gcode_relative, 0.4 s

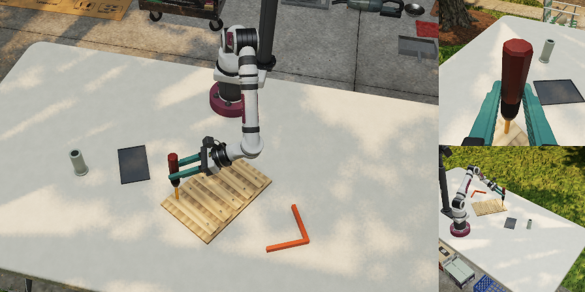R 489 -72 177, 25 -87 -43, -96 -28 0, 28. Camera 1215 227 1241, -62 -14 -77, -23 97 1

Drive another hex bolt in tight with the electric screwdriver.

G91 G1 X0.4 Y0.3 Z3.8 A0.0 B0.0 C0.0 S0.0
